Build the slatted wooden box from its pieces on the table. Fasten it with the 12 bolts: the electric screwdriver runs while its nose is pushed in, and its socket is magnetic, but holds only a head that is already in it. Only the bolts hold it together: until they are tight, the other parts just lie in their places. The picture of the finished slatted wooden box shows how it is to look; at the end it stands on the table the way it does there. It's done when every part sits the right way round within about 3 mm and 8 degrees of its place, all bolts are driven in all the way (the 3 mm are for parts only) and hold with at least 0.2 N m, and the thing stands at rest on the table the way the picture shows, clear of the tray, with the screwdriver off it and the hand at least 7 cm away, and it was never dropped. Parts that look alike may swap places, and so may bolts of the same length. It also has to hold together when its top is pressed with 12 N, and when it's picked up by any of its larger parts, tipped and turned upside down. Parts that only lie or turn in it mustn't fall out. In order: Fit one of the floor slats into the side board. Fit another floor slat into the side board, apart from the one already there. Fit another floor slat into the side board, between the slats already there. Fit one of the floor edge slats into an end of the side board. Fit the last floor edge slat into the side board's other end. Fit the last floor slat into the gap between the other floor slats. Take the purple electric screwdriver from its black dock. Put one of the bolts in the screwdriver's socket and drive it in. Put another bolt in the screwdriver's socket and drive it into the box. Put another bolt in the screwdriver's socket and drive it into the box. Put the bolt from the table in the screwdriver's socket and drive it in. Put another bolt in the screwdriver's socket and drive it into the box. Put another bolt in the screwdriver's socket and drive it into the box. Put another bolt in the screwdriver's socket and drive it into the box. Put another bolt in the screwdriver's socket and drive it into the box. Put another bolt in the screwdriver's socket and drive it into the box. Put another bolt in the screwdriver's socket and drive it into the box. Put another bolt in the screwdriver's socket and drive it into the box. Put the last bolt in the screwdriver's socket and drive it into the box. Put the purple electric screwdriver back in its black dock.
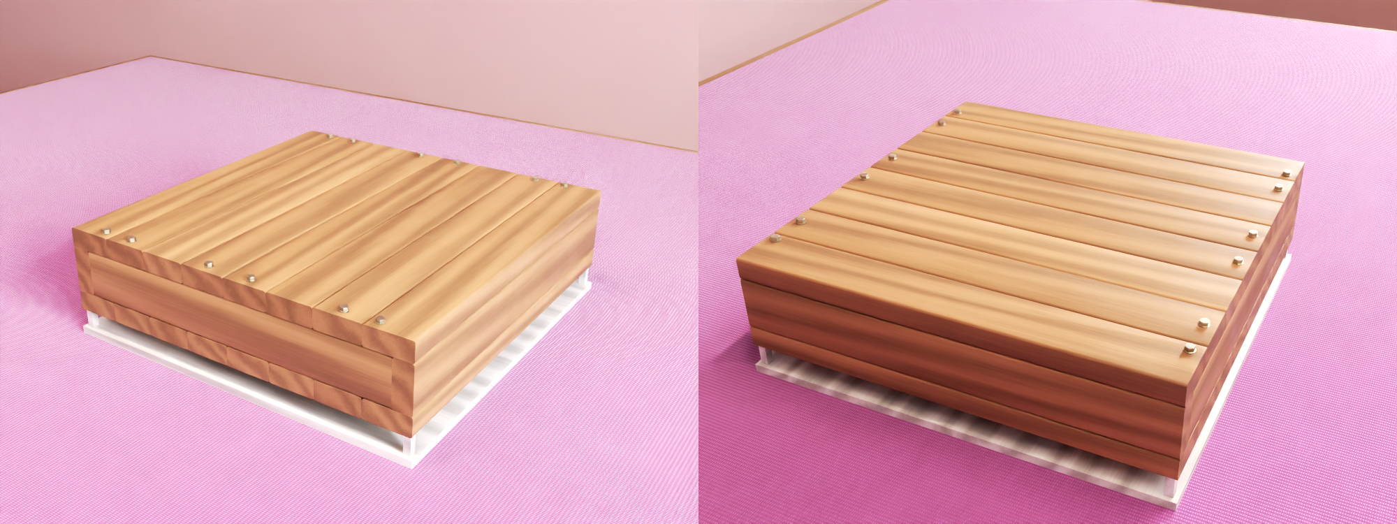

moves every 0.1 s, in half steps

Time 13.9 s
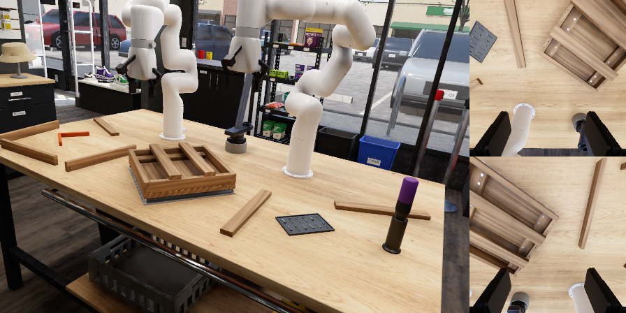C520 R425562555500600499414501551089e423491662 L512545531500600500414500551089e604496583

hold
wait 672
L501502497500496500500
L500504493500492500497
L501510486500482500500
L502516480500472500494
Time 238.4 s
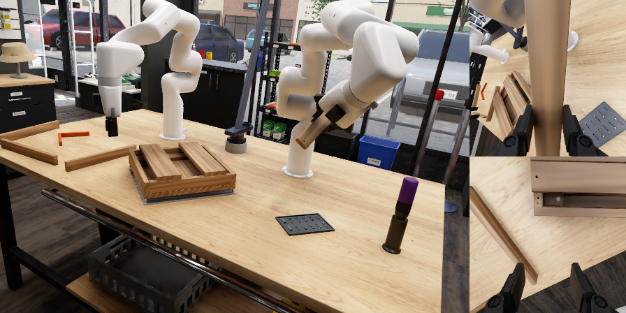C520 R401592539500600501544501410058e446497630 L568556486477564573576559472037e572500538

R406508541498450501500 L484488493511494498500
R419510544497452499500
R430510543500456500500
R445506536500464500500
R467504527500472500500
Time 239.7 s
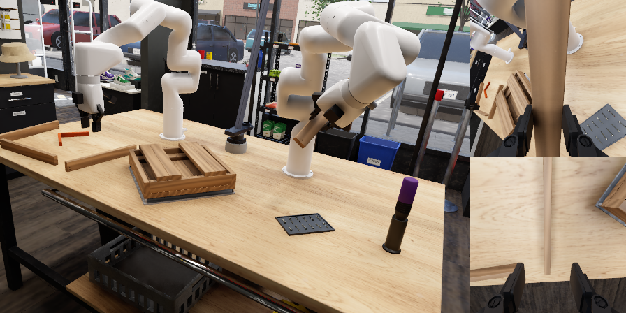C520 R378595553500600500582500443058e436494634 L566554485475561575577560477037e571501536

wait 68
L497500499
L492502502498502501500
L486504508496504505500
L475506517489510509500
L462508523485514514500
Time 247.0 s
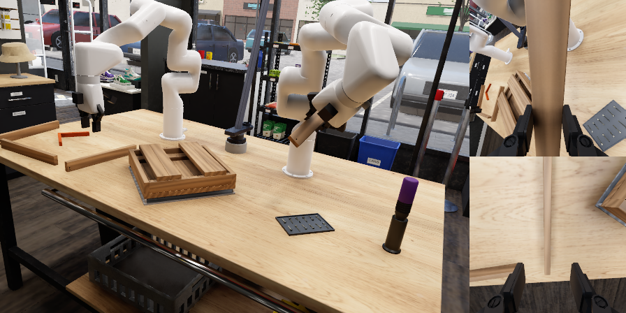C520 R378595553500600500582500443058e436494634 L562556488476564573572562470037e571499539

L443510530480522517500
L430512538475526520500
L418510545471530522500
L412514551471534525500
L417518553472534524500
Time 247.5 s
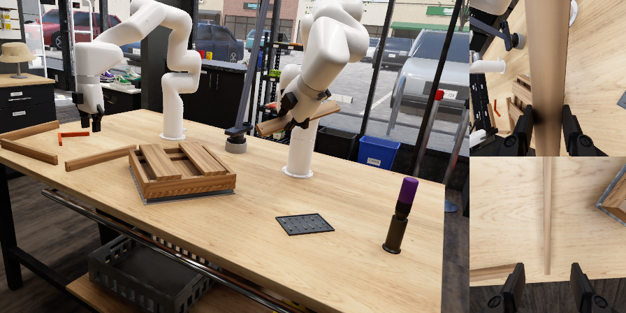C520 R378595553500600500582500443058e436494634 L545559497480573565550565443037e573492557

L420518553471536522500
L420518553471536522500
L414518555470538520500
L420516549472538519500
L415514549473540517500
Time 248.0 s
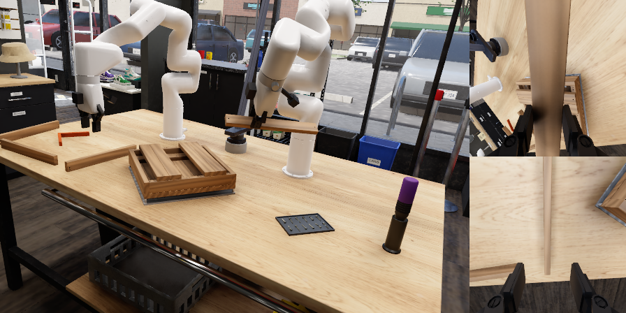C520 R378595553500600500582500443058e436494634 L521564513485586550509551415037e578490573

L419518547474540516500
L415522549474542516500
L416526546475542513500
L414526548475542513500
L415526549474544511500
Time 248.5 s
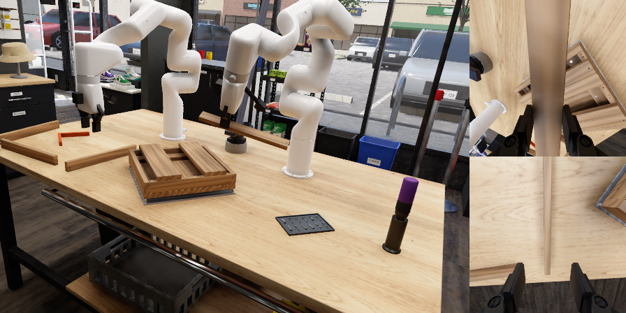C520 R378595553500600500582501443058e436494634 L499571525490593534470530410037e579490578

L418526550475544508500
L417528553476544507500
L415532556478546506500
L418534554477546505500
L422538552479546504500
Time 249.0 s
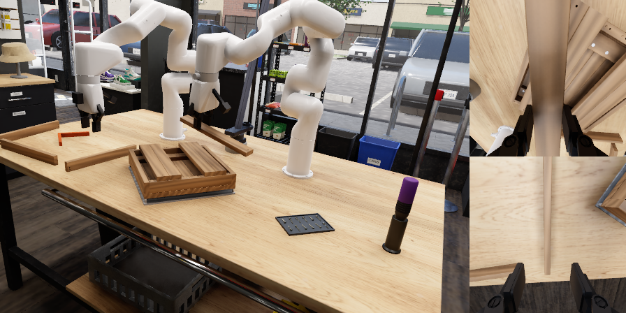C520 R378595553500600500582501443058e436494634 L478579539496598518434511426037e574490575

L424546548478546502500
L427550542479544501500
L437554536481540500500
L452556525486532499500
L467552515490524499500
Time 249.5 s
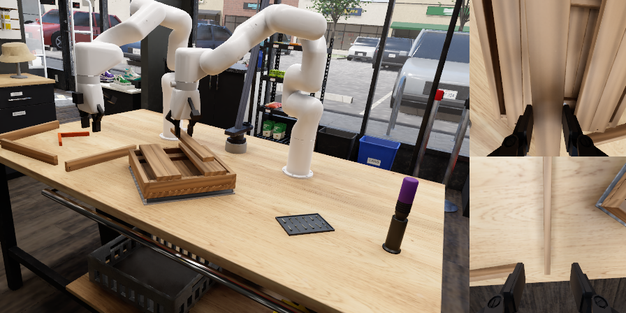C520 R378595553500600500582501443058e436494634 L463593549500600503412502453037e561492569

L477546509493516500500
L485538502496508500500
L494530501497504499500
L499518498
L502512499
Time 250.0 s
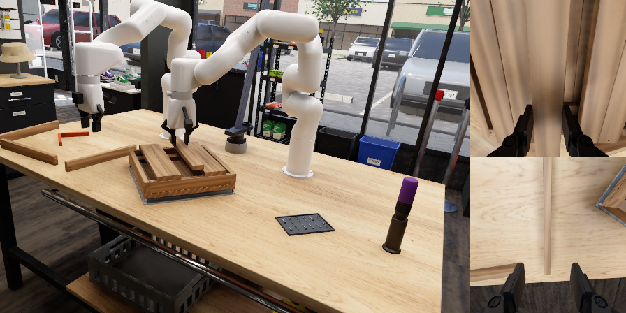C520 R378595553500600500582500443058e436494634 L460601550500600501409501459037e555494566

hold
L502502499
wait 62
L500500500
L499504498
L497508499
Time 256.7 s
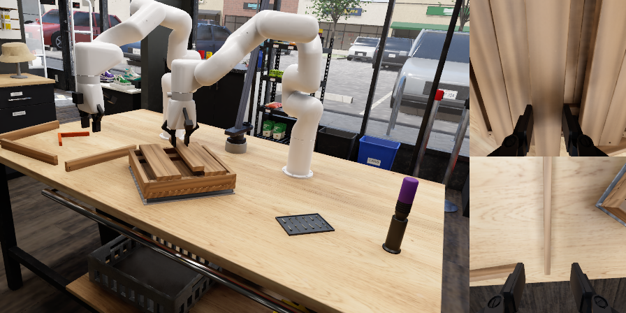C520 R378595553500600500582500443058e436494634 L461601549500600501409501458037e554494566

L498514501498498501500
L497516502
L501514502
L502508499
L503504501
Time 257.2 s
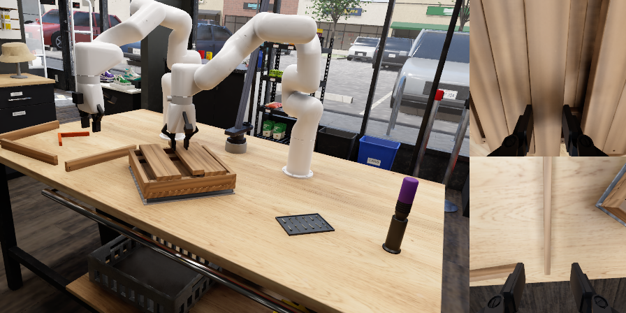C520 R378595553500600500582500443058e436494634 L460605550500600500409500458037e553495565

L505504501
L503504501503500501500
L500502500504500502500
hold
L501502502503500501500
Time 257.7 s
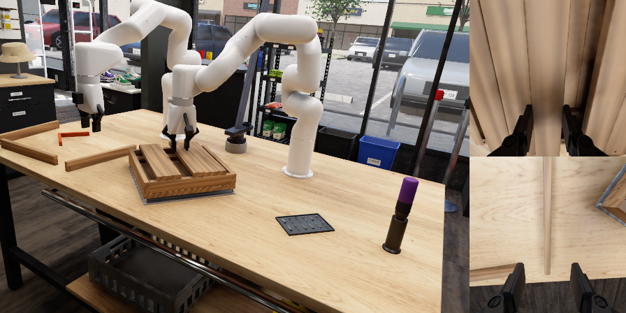C520 R378595553500600500582500443058e436494634 L461605550499600502409500458037e553494565

hold
hold
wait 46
L500502500500500500514
L500502500500500500507
hold
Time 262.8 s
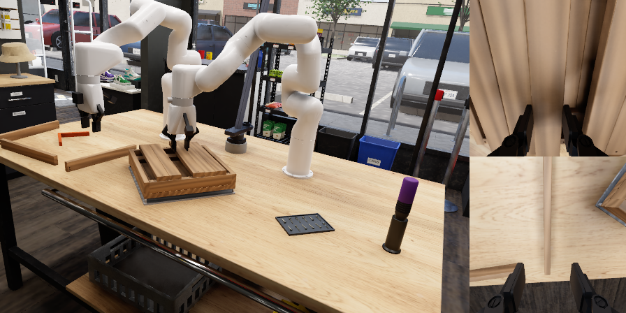C520 R378595553500600500582500443058e436494634 L461605550499600503409500458037e553495565

hold
hold
hold
hold
hold
hold
hold
hold
L500502500
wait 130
R500502500500500500497
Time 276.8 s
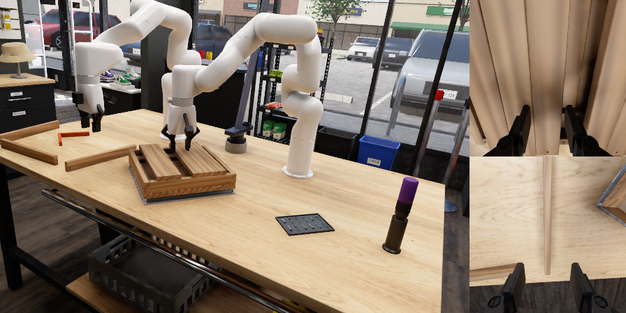C520 R378595553500600500582500443058e436494634 L461606550499600503409500458044e553495565

R499510503
R500524504500500500491
R502546503
R507564500498500501486e519516462
R508580505
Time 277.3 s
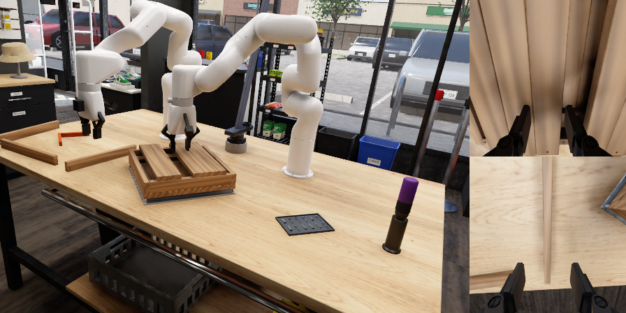C520 R378601553500600500582500443058e438496629 L461606550499600503409500458044e553495565

R503582505
R500574504500502500500
R500562500
R497548499
R497534499
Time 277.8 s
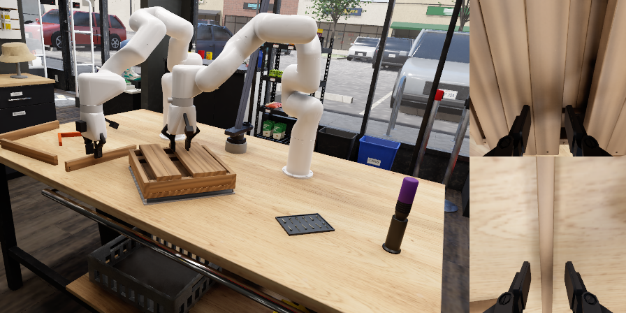C520 R379621554500600501581501442044e440502618 L461606550499600503409500458044e553495565

R497520499
R500512500
hold
R501502502
hold
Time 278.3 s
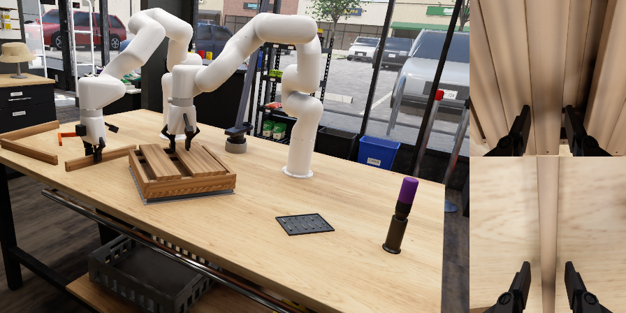C520 R378624554499600500581501442044e439503616 L461606550499600503409500458044e553495565

R500500500500500500460
R500498500500500500460
R500498500500500500460
hold
hold
hold
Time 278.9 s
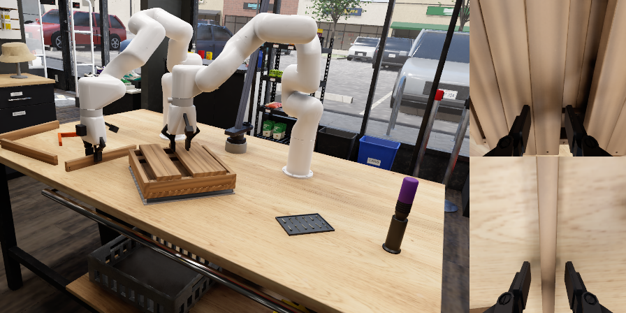C520 R379624554499600500581501442044e439503617 L461606550499600503409500458044e553495565

hold
R500500500500500500460
hold
hold
hold
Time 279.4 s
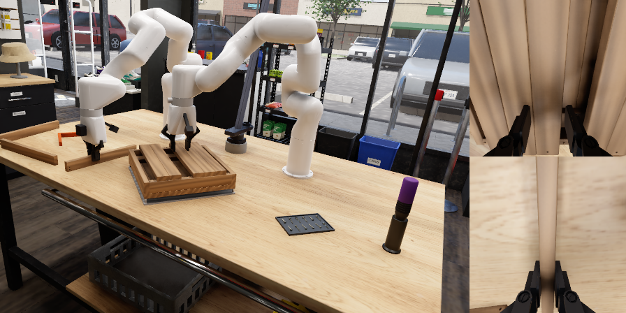C520 R379624554499600500581501442016e439503617 L461606550499600503409500458044e553495565

hold
hold
hold
hold
hold
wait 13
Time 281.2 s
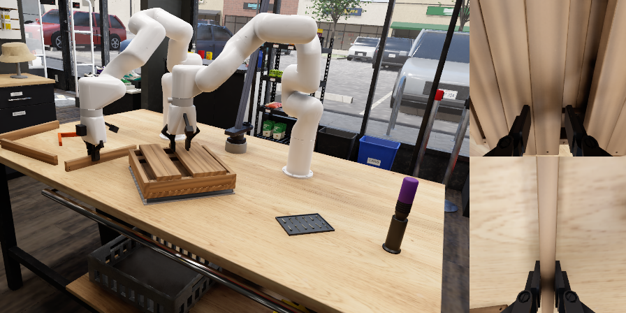C520 R379624554499600500581501442015e439503617 L461606550499600503409500458044e553495565

hold
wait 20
R500498500
R500492500
R500480500 L500498500
R498468501 L500492500
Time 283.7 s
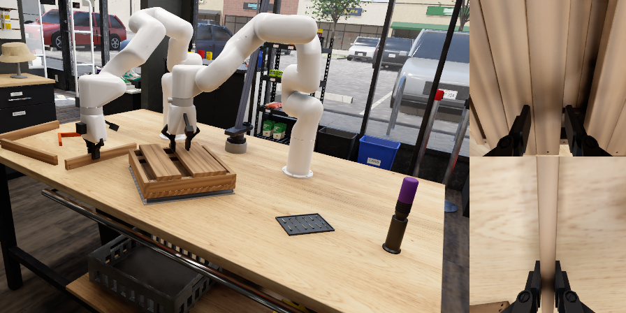C520 R379622554499600500581501442015e439502618 L461606550499600503409501458044e553495565

R498456501499502498500 L500482500501498502500
R500444500500506496500 L500470500501496502500
R506436499503516493500 L499458498501490502500
R515436498503524489500e500484531 L499448498499482503500
R526438496504534484500 L499442494500470504505
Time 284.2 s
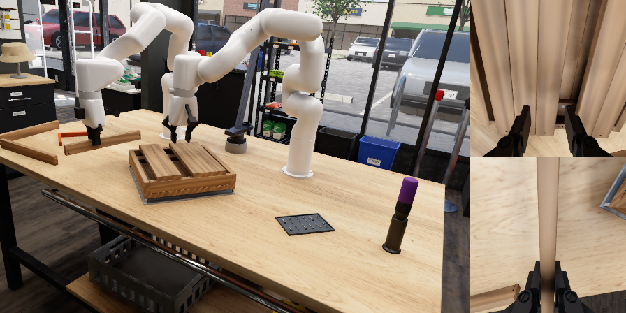C520 R381607554505600500573496432015e438497626 L461596550497600503414499449044e558493568

R531442493506544480500 L501442495503458505500
R539448488507550477500 L502444492503448505504
R548452487510552475500 L499444494504444507500
R551458488512554474500 L497448490504442507500
R555460483515554475500 L499450482507438508500
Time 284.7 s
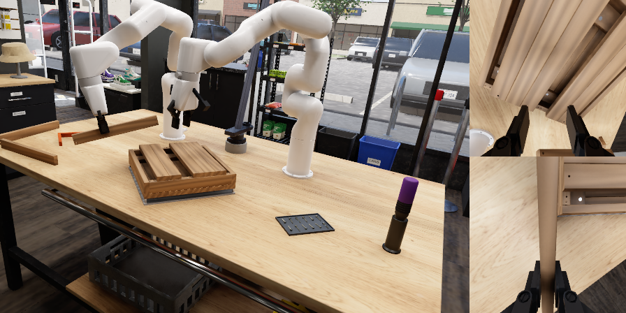C520 R392594552526597501533492406015e437496630 L461582547490599503448497414048e565491572

R555464483517554473500 L498448478507438508503
R557466482519552474500 L503452475507440508500
R558468484523554472500 L502454476510440508505
R561470484524552474500e510506485 L497454472510440508500
R560474487527550474500 L495456468511440507500
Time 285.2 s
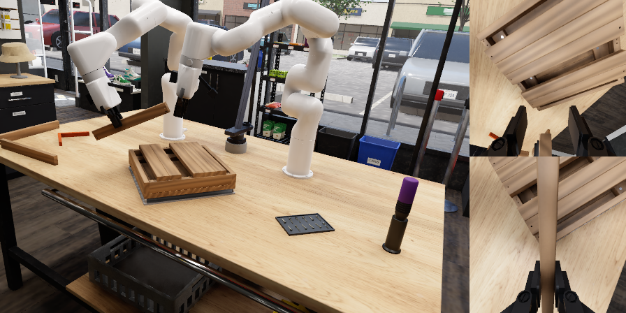C520 R407586548547588500485508401015e438497628 L460569541481598502501502400053e571490575

R562472486528548473500 L493454469512440509500
R560472487530546472500 L497460464514440508503
R560472487533546473500 L496460467514442508500
R561474489536544474500 L497466464514442508500
R561472489537542473500 L495468461515440510500
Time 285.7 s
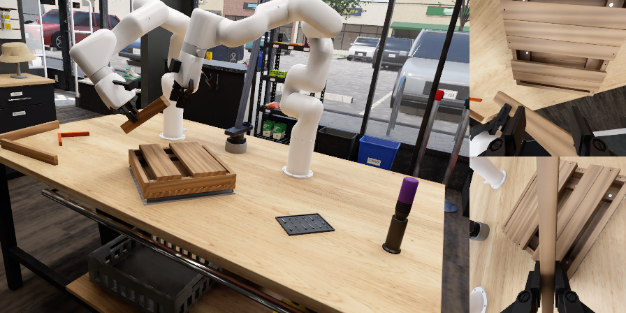C520 R421580545565576500455539420015e439498626 L459560533473596502548515413056e573490576

R559474485537540473500 L497470460517442508500
R560476482540538473500 L501474455519442507500
R560478482543536474500 L501478455520442509504
R561478481543534474500e511510484 L501484455520442509500
R560478482543532474500 L501492455521444508500
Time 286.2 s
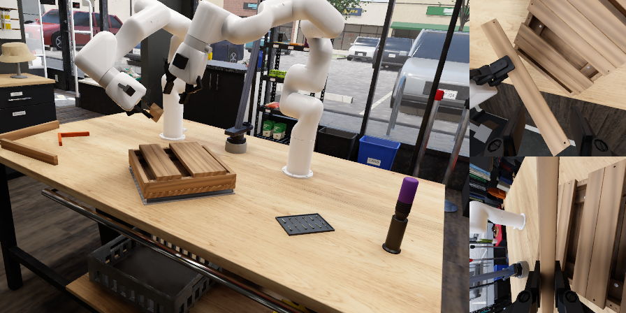C520 R438573540582558500447576463015e441499623 L459553520464593501585533458061e572490575

R558476484543530474500 L496500455521446508500
R547478485539526479500 L497508460519452507500
R539482490532520483500 L498510471514462508497
R532488495524514485500 L503512477510472505500
R521492496514508489500 L501510486509482504500
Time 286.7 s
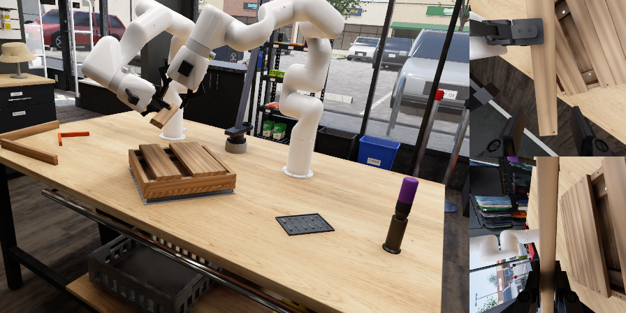C520 R449569538590544499456590498015e442500622 L459555512459591500591541495057e571490573

R510494497509506495500 L500506493504490502500
R502498499503502498500 L501502495501494502500
hold
L498500501
hold
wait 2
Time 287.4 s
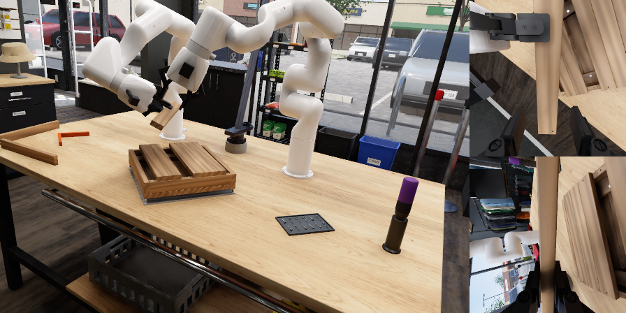C520 R450568537591542499458591500015e442500621 L459556511458591500591542499057e571490573

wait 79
L500502500
L498506501
L494514501500500500495
L489524502
L487530501500502500493
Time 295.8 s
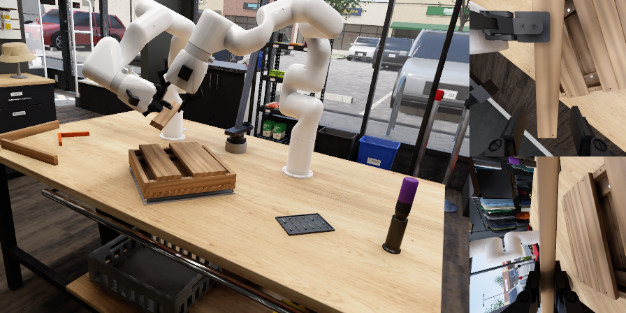C520 R450568537591542499458591500015e442500621 L457558511458591500591542499054e570490572

L487532501
L487530501
L489522502
L491516501
L496510500
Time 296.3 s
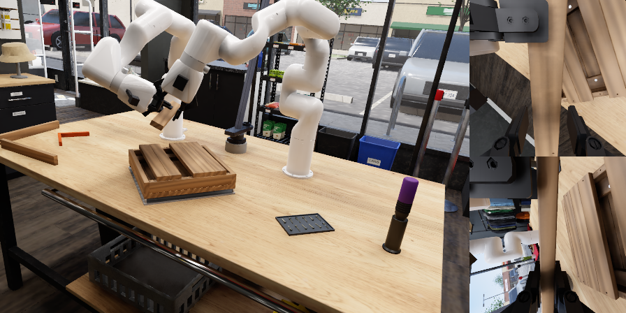C520 R450568537591542499458591500015e442500621 L455565511458591501591542499050e567491569

L497506502
hold
hold
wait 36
L500500500500500500495
hold
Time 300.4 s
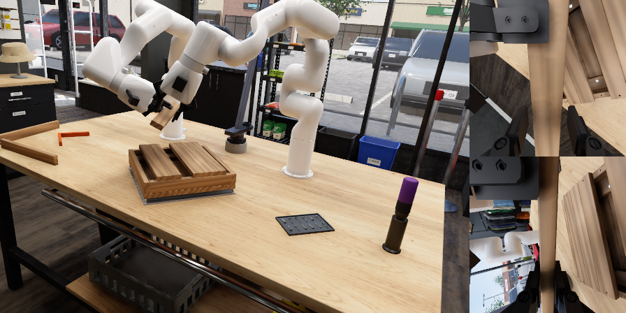C520 R450568537591542499458591500015e442500621 L454565512458591500591542498050e567491569

L497502499
hold
hold
hold
L500500500500500500460
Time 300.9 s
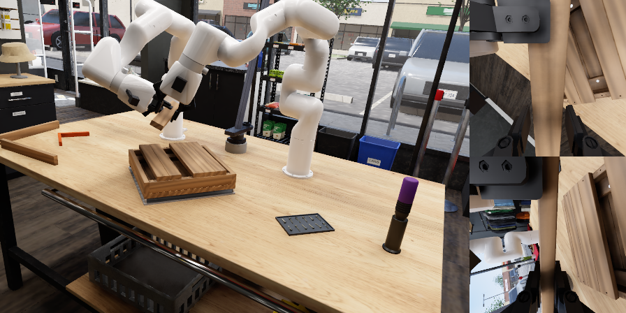C520 R450568537591542499458591500015e442500621 L454566512458591500591542498045e566491569

L500500500500500500460
L500500500500500500460
L500500500500500500462
hold
hold
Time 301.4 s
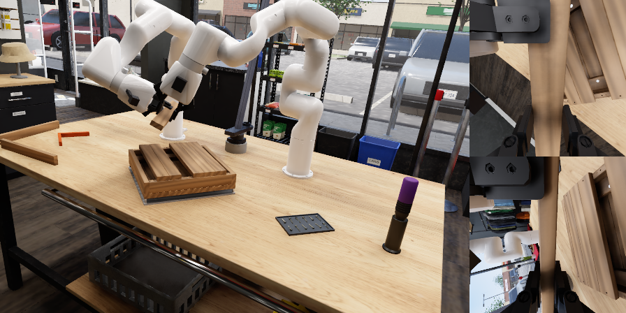C520 R450568537591542499458591500015e442500621 L454566512458591500591542498037e566491569

hold
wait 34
R500500500500500500525
hold
hold
hold
